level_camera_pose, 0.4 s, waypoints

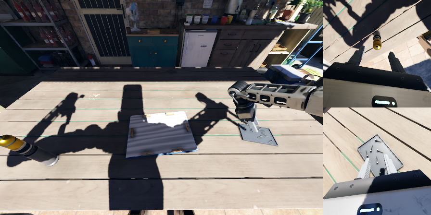R 446 438 285, 55 72 -42, -61 0 -80, 38. L -457 240 145, 0 100 0, 71 0 -70, 68. Base. Head 1 47. Camera 481, 0 73 68, 100 0 0
R611609321555572458439500420038 L386560286500600500571500430068 B500500500 E500500

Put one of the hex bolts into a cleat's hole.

R612610322554571455436500423038
